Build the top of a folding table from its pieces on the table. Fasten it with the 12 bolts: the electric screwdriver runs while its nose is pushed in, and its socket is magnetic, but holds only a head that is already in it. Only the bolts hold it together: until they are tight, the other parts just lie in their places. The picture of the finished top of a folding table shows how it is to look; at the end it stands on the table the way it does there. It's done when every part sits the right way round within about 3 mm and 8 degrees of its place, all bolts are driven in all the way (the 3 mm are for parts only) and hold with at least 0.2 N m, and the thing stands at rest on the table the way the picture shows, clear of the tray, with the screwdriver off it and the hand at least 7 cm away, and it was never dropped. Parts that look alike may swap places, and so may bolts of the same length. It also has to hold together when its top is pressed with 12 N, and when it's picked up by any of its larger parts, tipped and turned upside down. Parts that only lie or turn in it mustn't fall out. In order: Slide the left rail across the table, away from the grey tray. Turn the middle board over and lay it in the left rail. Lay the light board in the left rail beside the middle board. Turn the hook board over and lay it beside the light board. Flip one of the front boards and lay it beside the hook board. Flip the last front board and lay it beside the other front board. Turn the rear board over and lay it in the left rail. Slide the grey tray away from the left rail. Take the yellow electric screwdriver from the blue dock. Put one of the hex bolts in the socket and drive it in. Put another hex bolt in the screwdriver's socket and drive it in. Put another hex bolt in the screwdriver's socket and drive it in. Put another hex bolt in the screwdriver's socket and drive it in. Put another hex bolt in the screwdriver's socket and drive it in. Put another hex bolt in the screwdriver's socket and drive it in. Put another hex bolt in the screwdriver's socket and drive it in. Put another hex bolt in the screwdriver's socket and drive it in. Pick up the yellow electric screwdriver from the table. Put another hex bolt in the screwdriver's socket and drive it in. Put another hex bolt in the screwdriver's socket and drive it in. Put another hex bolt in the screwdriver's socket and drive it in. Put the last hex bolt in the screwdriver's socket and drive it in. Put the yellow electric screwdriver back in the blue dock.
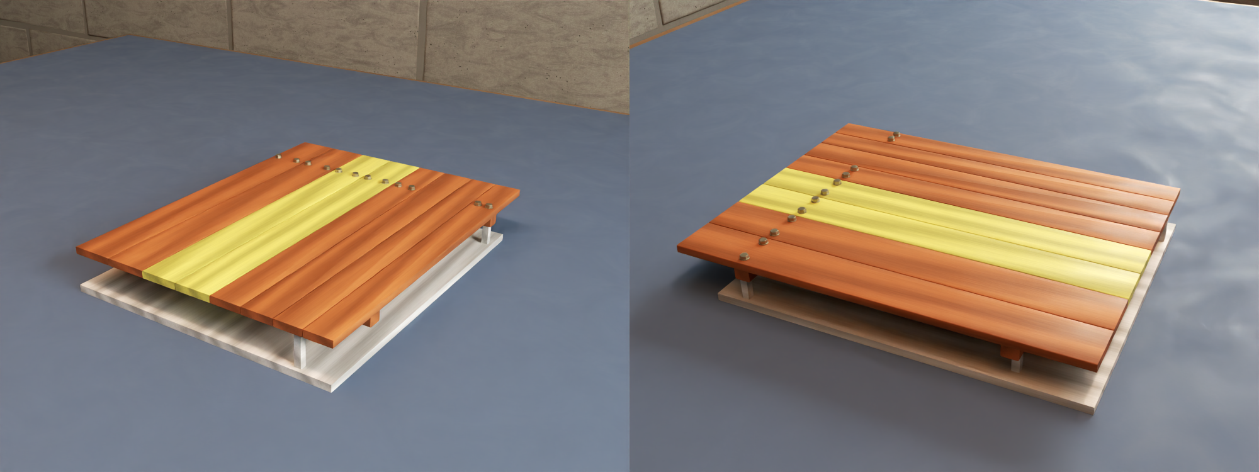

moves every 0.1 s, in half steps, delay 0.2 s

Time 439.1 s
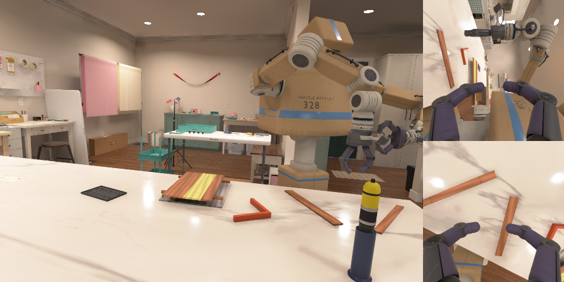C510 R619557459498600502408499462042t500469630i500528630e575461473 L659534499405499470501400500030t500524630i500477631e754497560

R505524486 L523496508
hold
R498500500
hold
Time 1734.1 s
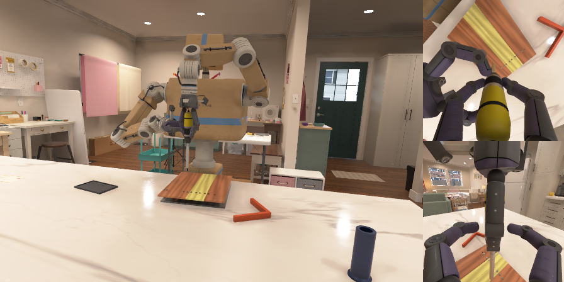C510 R478532494564501423423497436046t500468630i500530630e388551575 L474533492501600500566499425025t500521646i500479646e527454518

R504498500
hold
hold
hold
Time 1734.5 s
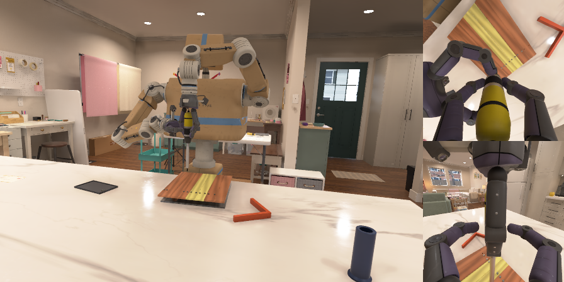C510 R479532493564501423424497436046t500468630i500530630e389551574 L474533493501600500566499425025t500521646i500479646e527454518

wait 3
Rt500504500i500495500
hold
Rt500505500i500495500
Rt500505500i500495500
Ri500495500
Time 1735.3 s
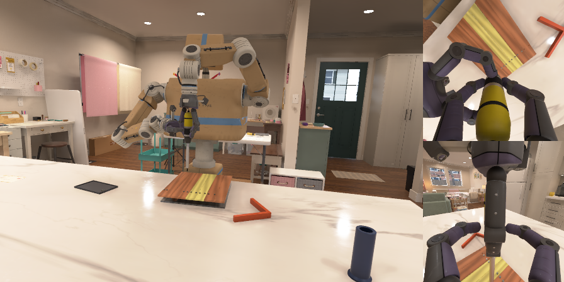C510 R479532493564501423423497436039t500471630i500527630e389551574 L474533492501600500566499425025t500521646i500479646e527454518

Rt500503500i500495500
Rt500503500i500495500
Ri500501500
Rt500500499i500497499
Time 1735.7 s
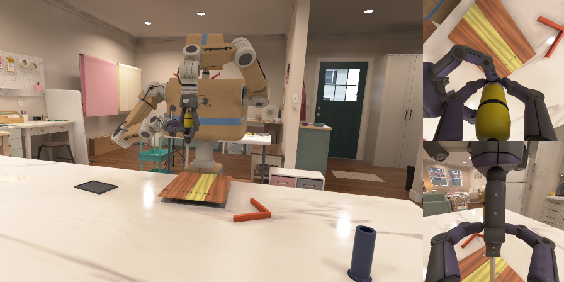C510 R479532493564501423423497436030t500476630i500522631e389551574 L474533493501600500566499425025t500521646i500479646e527454518

Rt500505497i500488495
Rt500510494i500480489
Rt500512494i500478488
Rt500514494i500478488
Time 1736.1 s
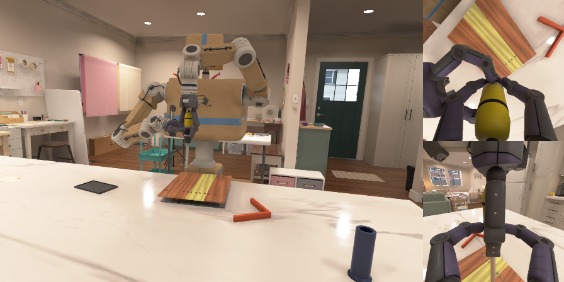C510 R479532493564501423423497436027t500477629i500520630e389551574 L474533493501600500566499425025t500521646i500479646e527454518

Ri500479489
hold
Lt500478491i500532485
L502498502t500489496i500516494
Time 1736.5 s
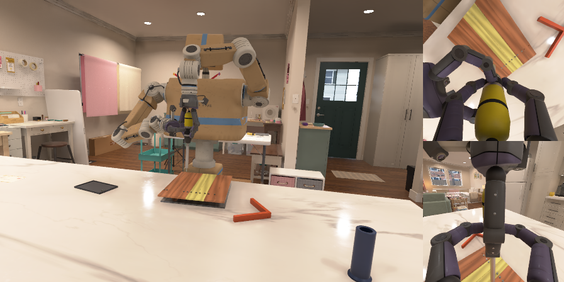C510 R479532493564501423423497436025t500478629i500520630e389551574 L474533493501600500566499424025t500521646i500479646e527454518

Ri500478488 Lt500501500i500500501
Lt500502500i500498500
Lt500504500i500496500
Lt500509500i500492499
Li500491500
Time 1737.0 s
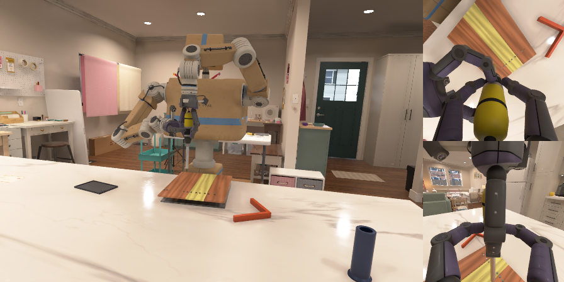C510 R479533493564501423424497436025t500478629i500520630e389551574 L474533492501600500566499424029t500523646i500477647e527454518

Li500494500
hold
hold
hold
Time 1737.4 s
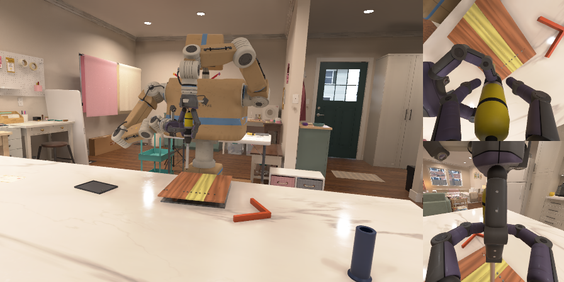C510 R479533493564501423423497436025t500478629i500520630e389552574 L474533492501600500566499425046t500532646i500469646e527454518

hold
hold
hold
hold
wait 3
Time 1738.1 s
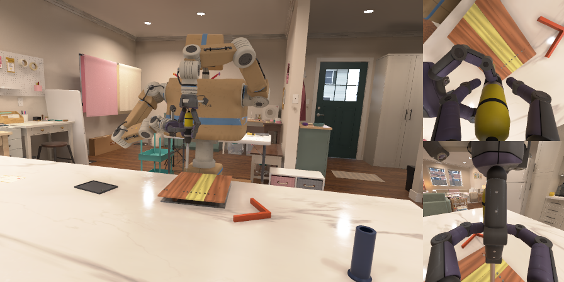C510 R479532493564501423423497436025t500478629i500520630e389552574 L474533492501600500566499425046t500532646i500469646e527454518

hold
hold
hold
hold
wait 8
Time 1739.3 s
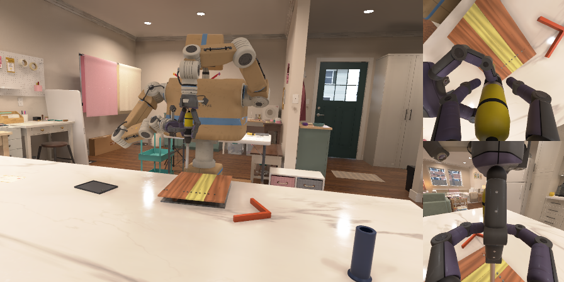C510 R479532493564501423423497436025t500478629i500520630e389552574 L474533492501600500566499425046t500532646i500469646e527454518

hold
Rt500513493
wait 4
L504498504498500502500
hold
L502500502498500502500
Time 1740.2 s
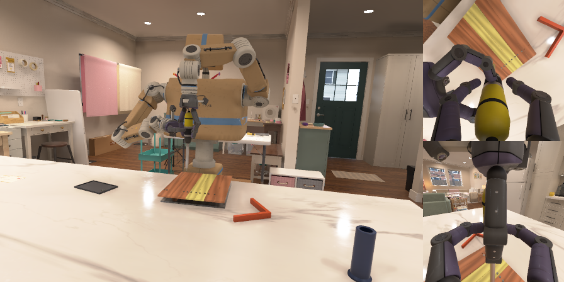C510 R479532493564501423423497436025t500478629i500520630e389552574 L474533492501600500566499425046t500532646i500469646e527454518

hold
L502500504498500502500
hold
hold
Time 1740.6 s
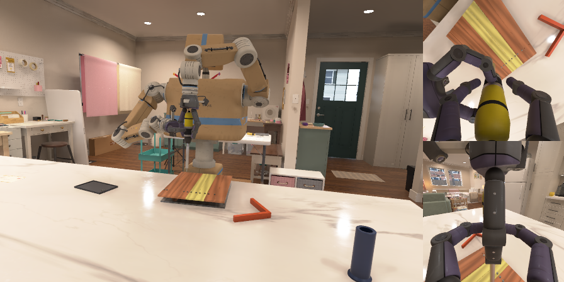C510 R479533493564501423423497436025t500478629i500520630e389552574 L474534492500600499566499424046t500532646i500469646e528454517

hold
hold
hold
hold
hold
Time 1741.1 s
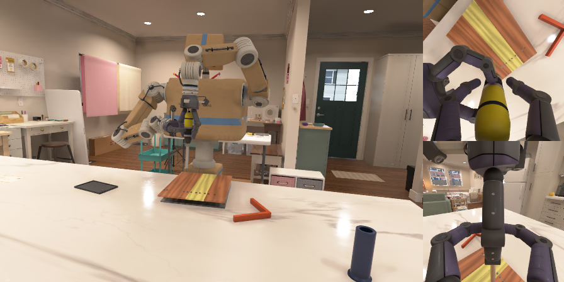C510 R479533493564501423423497436025t500478629i500520630e389552574 L474534493499600499566499425046t500532646i500469646e529454517

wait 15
L502498502
hold
hold
L500498502
hold
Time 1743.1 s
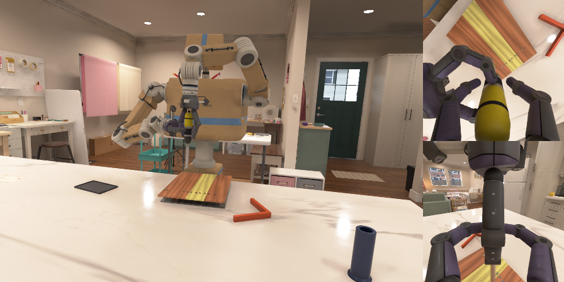C510 R479533493564501423423497436025t500478629i500520630e389552574 L474534493499600499566499425046t500532646i500469646e529454517

hold
hold
hold
hold
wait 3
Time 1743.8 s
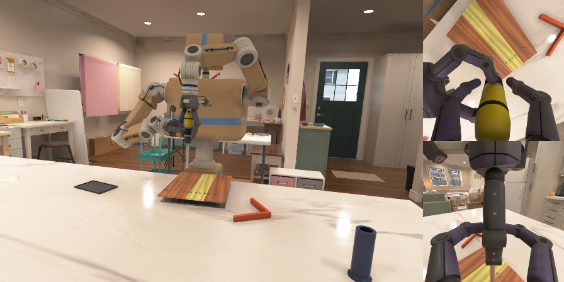C510 R479533493564501423423497436025t500478629i500520630e389552574 L474534493499600498566499425046t500532646i500469646e529454517

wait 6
Ri500479489
hold
hold
hold
hold
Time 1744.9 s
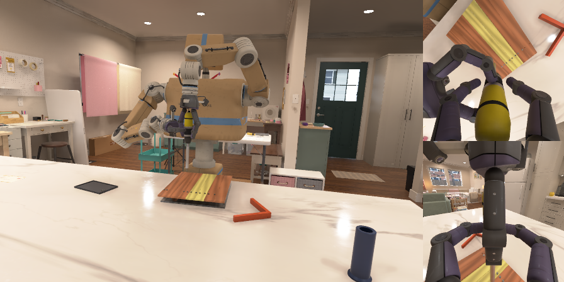C510 R479533493564501423423497436025t500478629i500520630e389552574 L474534493499600498566499425046t500532646i500469646e529454517

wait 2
Lt500495500i500505500
hold
Lt500495500
Lt500495500i500504500
Lt500495500i500504500
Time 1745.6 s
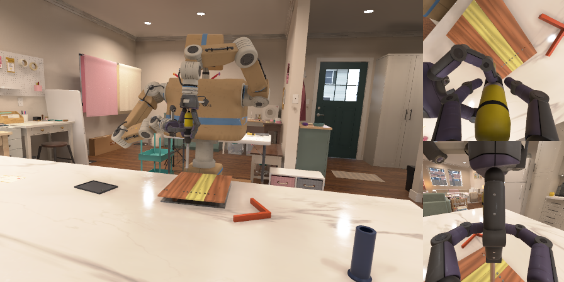C510 R479533493564501423423497436025t500478629i500520630e389552574 L474534493499600498566499425038t500528646i500473646e529454517

Lt500495500i500504500
Lt500495500i500504500
Lt500501500i500504500
Lt500497499i500504499
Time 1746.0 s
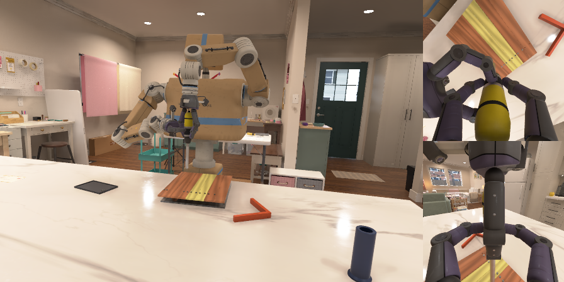C510 R479532493564501423423497436025t500478629i500520630e389552574 L474534493499600498566499425030t500523646i500477646e529454517

Lt500488495i500517494
Lt500478491i500528488
Lt500475489i500532484
L502498502i500532485
hold
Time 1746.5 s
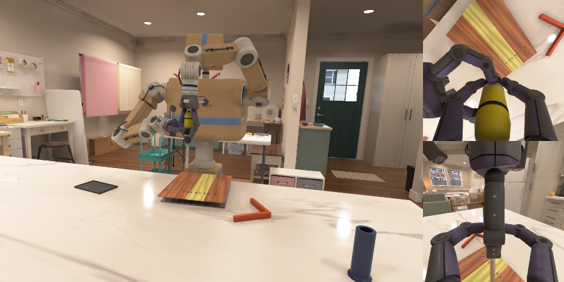C510 R479532493564501423423497436025t500478629i500520630e389552574 L474534493499600498566499425025t500521645i500479646e529454517

hold
hold
hold
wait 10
Rt500507497i500488495
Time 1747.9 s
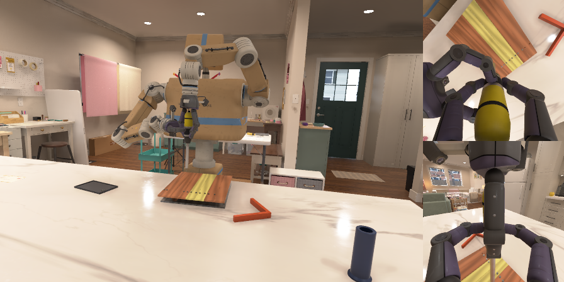C510 R479532493564501423423497436025t500478629i500520630e389551574 L474534492499600498566499425025t500521645i500479646e529454517

Rt500499500i500499500
Rt500498500i500502500
Rt500496501i500504500
Rt500491501i500510500
Rt500490502i500511500 Lt500477490i500532484
Rt500495501i500507500
Rt500499500
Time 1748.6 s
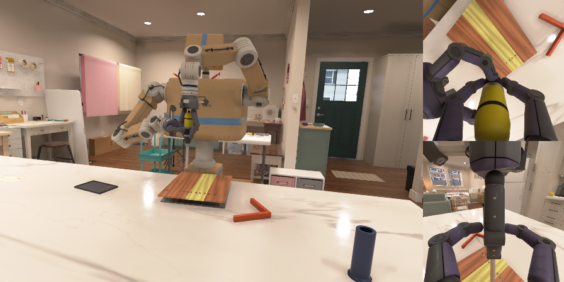C510 R479532493564501423423497436035t500473630i500524630e389551574 L474534493499600498566499424025t500521645i500479646e529454517

hold
Rt500501499
R502498504
R500498506
R493498513
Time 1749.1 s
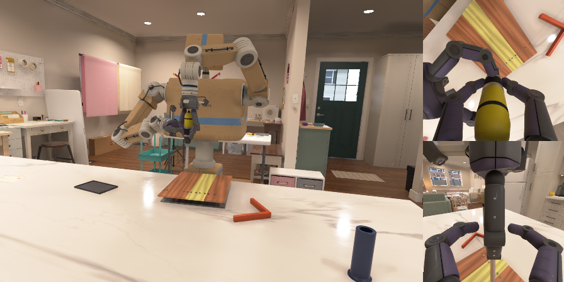C510 R479532493564501423423497436047t500468630i500531631e389551574 L474534492499600498566499425025t500521645i500479646e529454517

R484498521 L504494502
R474498534 L502490502
R465496545e455486535 L502488504
R465496547 L502488504
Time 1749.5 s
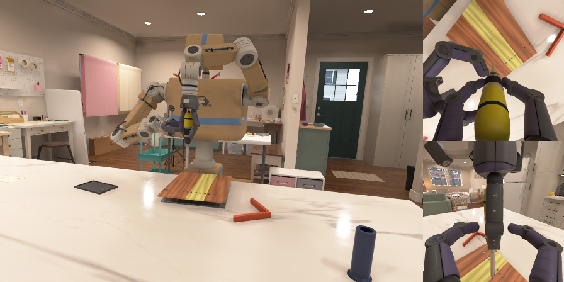C510 R476532496564501423423497436046t500468630i500531631e387551576 L474534492499600498566499425025t500521645i500479646e529454517

R471498540 L502486502
R480498530
R489498517
R497498508 L504496502
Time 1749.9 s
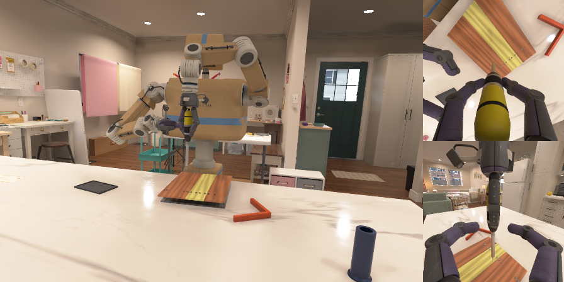C510 R469532505564501423423497436046t500468630i500531631e378549585 L474532493499600498566499425025t500521645i500479646e529453518

hold
hold
hold
hold
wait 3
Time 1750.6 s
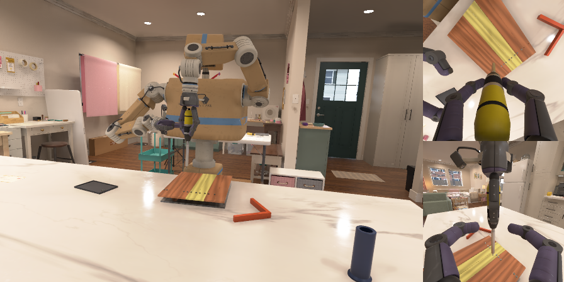C510 R468532506564501423423497436046t500468630i500531631e376548587 L474531492499600498566499425025t500521645i500479646e529453518

hold
hold
hold
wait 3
L504498502
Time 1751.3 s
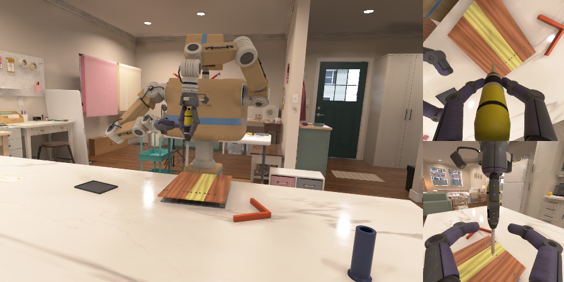C510 R468532506564501423423497436046t500468630i500531631e376548587 L474532492499600498566499425025t500521645i500479646e529453518

R502508502e506518502 L502508502e495522492
R502526502e515544507 L502524502e495548486
R502544500e517564509 L504540502e495568482
R502548500e517570507 L504548502e497574484
R504552502e516574505 L504552504502500500500e495576484
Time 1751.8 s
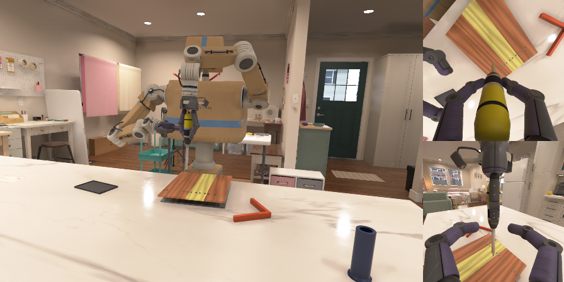C510 R468537506564501423423497436046t500468630i500531631e377553588 L474536492499600499566499425025t500521645i500479646e529458516

R504548504e514570503 L502546504e495570490
R502538504e512560499 L502536504e496552496
R500522502e510546497 L502522504
R502504502 L502504504498500500500
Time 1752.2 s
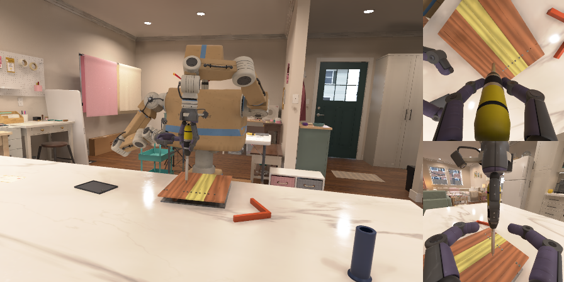C510 R468548506564501423423497436046t500468630i500531631e381567591 L474547492499600499566500424025t500521645i500479646e529473512

Li500533484
Re504500500 L504496502
hold
hold
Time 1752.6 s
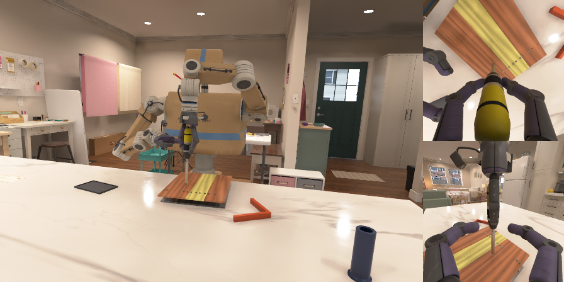C510 R468549506564501423423497436046t500468630i500531631e383573591 L474549493499600498566499425025t500521645i500479646e529477512

hold
hold
hold
hold
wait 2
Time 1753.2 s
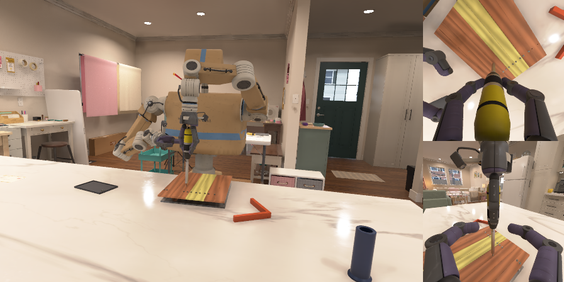C510 R468550506564501423423497436046t500468630i500531631e383573591 L474549492499600499566499425025t500521645i500479646e529477512

hold
hold
R502498502
hold
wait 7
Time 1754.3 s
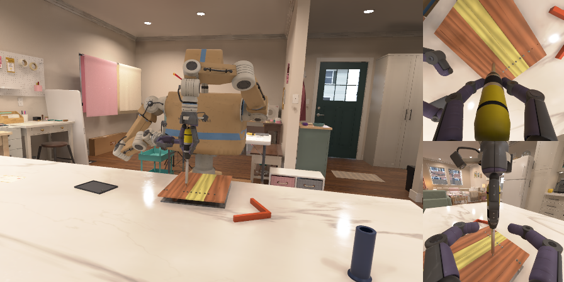C510 R468550506564501423423497436046t500468630i500531631e383573591 L474549492499600499566499425025t500521645i500479646e529477512

hold
hold
hold
hold
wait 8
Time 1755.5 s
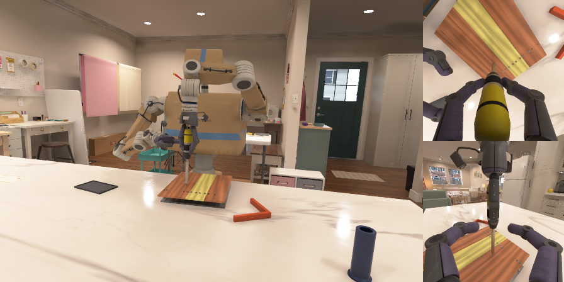C510 R468550506564501423423497436046t500468630i500531631e383573591 L474549492499600499566499425025t500521645i500479646e529477512

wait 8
R502498502t500501500i500498500
R494502500496494506500t500510500i500488500 L508494499500498500500
R484506499491486513500 L514494495500494500500e508494499
R464512495484476525500t500506500i500495500 L525492488500488500500
R443522492477462538500t500504498i500495497 L537490479500482500500e526486498
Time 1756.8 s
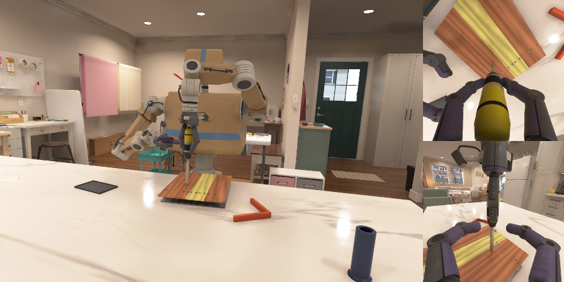C510 R467550506566502424425495434041t500471630i500529631e381572591 L474549492499600499566499425025t500521645i500479646e529477512

R425530490470450550500t500508496i500488494 L548488470502478500500e532480500
R411534489464442561500t500513493i500481489 L556486466502474500500e536476501
R405534489463438565500t500512495i500483492 L560486465500472500500e534478503
R405534489465438567500t500508498i500490497 L560486465500472498500e531480506
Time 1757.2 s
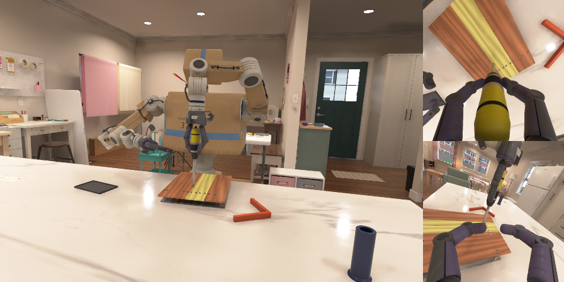C510 R453557504584512447455460420016t500482627i500515627e366557588 L483547486500600499576500435025t500521645i500479646e535474512

R407530489469440569500t500492506i500512509 L558486466502472498500e525482506
R405530489471440572500 L558484466502472500500
R409532491475442570500e527374402 L550488470500476500500
R411530491479446572500e538364415 L542488475500480498500
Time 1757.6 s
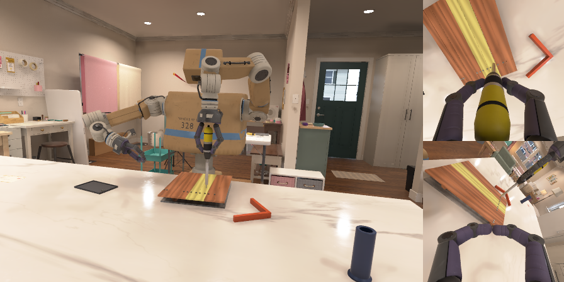C510 R430566501587545478517433428006t500487628i500509627e359535573 L495545478500600500588500453025t500521645i500479646e543469512

R409532491484454575500e547370430 L533492483500486498500
R407536491488462575500e554388444 L521492490500492500500e504496500
R413542490491470573500 L516496497500494500500
R417550492493476573500 L510496499e496496504
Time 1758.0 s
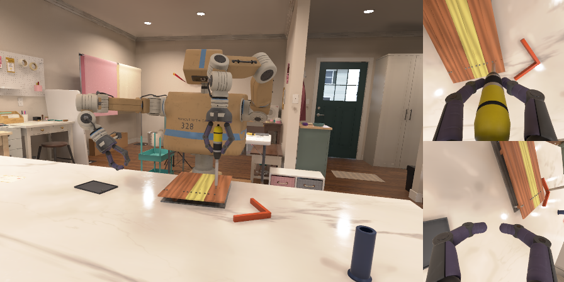C510 R410573498559581497570447453020t500481630i500518631e365510557 L503544472501600501594500465025t500521645i500479646e547468512

R431556495497484564500e545482463
R448556496498490554500
R466548499499494542500
R482538501498498528500
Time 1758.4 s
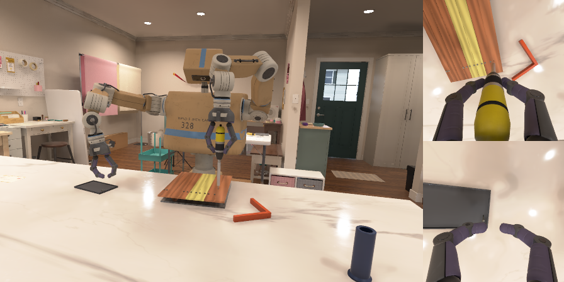C510 R393584496517598499593483467020t500481630i500518631e374500550 L504544471501600501594500467025t500521645i500479646e548467512

R494520500497500514500 L502496502
R498508500498500506500
R500502502
hold
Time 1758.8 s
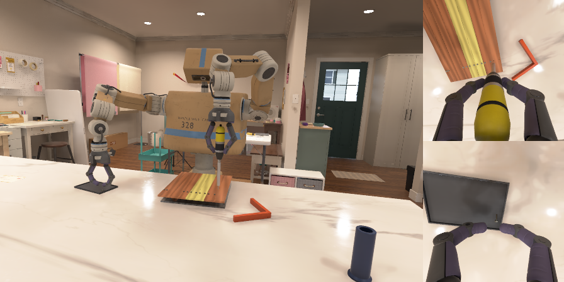C510 R388591495501600499595499468020t500481630i500518631e378501546 L504544471501600501594500467025t500521645i500479646e548467512

hold
hold
hold
hold
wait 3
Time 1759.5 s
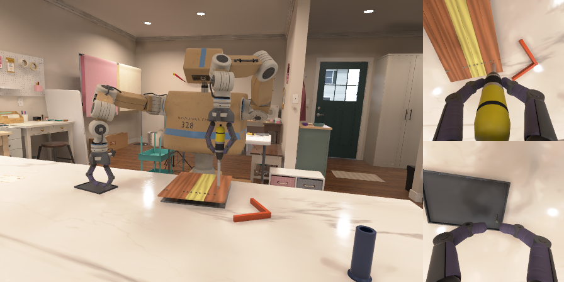C510 R388591495500600499595499468020t500481630i500518631e378502546 L504544471501600501594499467025t500521645i500479646e548467512

hold
hold
hold
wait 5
Lt500477491
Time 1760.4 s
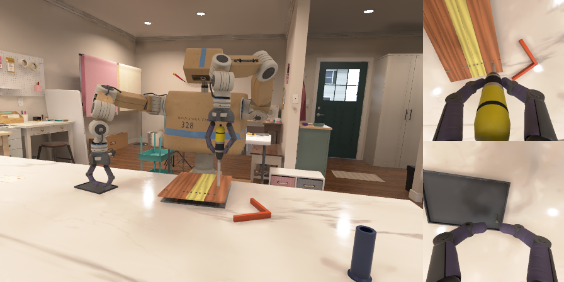C510 R388591495500600499595499468020t500481630i500518631e378502546 L504544471501600501594499467025t500521645i500479646e548467512

hold
hold
hold
hold
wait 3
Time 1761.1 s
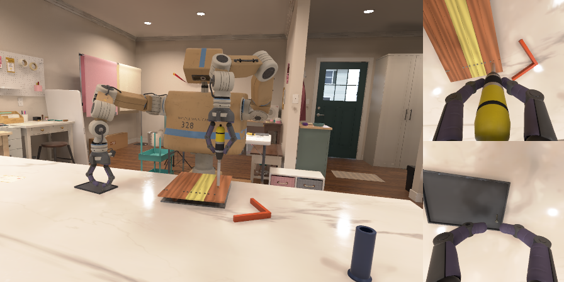C510 R388591495500600499595499468020t500481630i500518631e378502546 L504544471501600501594499467025t500520646i500479646e548467512

hold
hold
hold
hold
hold
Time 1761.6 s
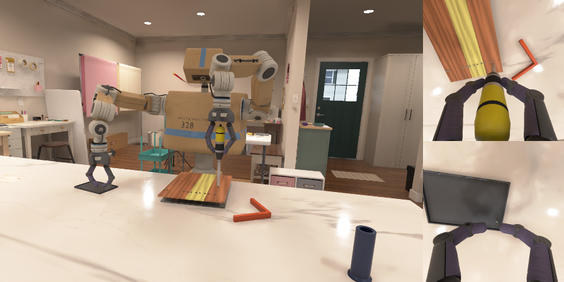C510 R388591495500600499595499468020t500481630i500518631e378502546 L504544471501600501594499467025t500520646i500479646e548467512

hold
hold
hold
hold
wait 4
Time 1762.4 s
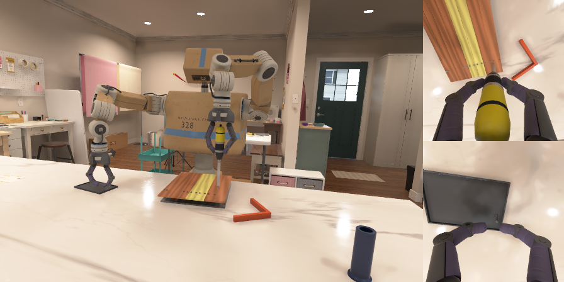C510 R388591495500600499595499468020t500481630i500518631e378502546 L504544471501600501594499467025t500520646i500479646e548467512

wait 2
Lt500477490
hold
R502500502500506500500
R502504502500516500500
R502508504500522500500
